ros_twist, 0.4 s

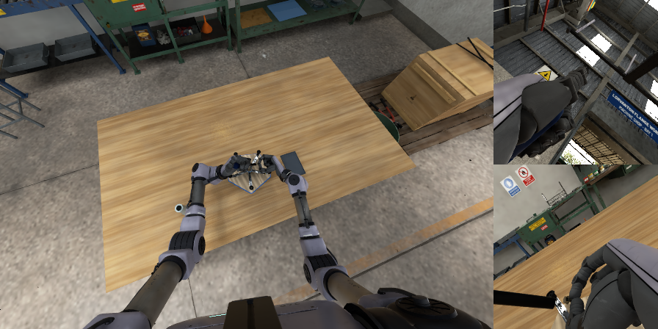R 509 -101 118, 21 90 -39, 97 -24 -3, 0, tips 15 40 108, 21 51 109, 5 44 66, -12 41 59, -27 39 54. L 409 -39 304, -61 -72 33, -70 30 -65, 0, tips 66 -94 79, 21 -40 73, 5 -39 72, -11 -36 70, -28 -44 73. Base. Camera 215 -7 890, 36 -4 -93, -12 -99 0

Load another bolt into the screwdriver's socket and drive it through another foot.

right_twist: {linear: {x: -0.006, y: 0.013, z: -0.006}, angular: {x: -0.17, y: 0.28, z: 0.47}}
right_gripper: {position: 0.000}
right_thumb: {thumb_x: 0.000, thumb_y: 0.000, thumb_z: 0.000}
right_index: {index_x: 0.000, index_y: 0.000, index_z: 0.000}
right_middle: {middle_x: 0.000, middle_y: 0.000, middle_z: 0.000}
right_ring: {ring_x: 0.000, ring_y: 0.000, ring_z: 0.000}
right_little: {little_x: 0.000, little_y: 0.000, little_z: 0.000}
left_twist: {linear: {x: 0.000, y: 0.000, z: 0.000}, angular: {x: 0.00, y: 0.00, z: 0.00}}
left_gripper: {position: 0.000}
left_thumb: {thumb_x: 0.000, thumb_y: 0.000, thumb_z: 0.000}
left_index: {index_x: 0.000, index_y: 0.000, index_z: 0.000}
left_middle: {middle_x: 0.000, middle_y: 0.000, middle_z: 0.000}
left_ring: {ring_x: 0.000, ring_y: 0.000, ring_z: 0.000}
left_little: {little_x: 0.000, little_y: 0.000, little_z: 0.000}
cmd_vel: {linear: {x: 0.000, y: 0.000}, angular: {z: 0.000}}
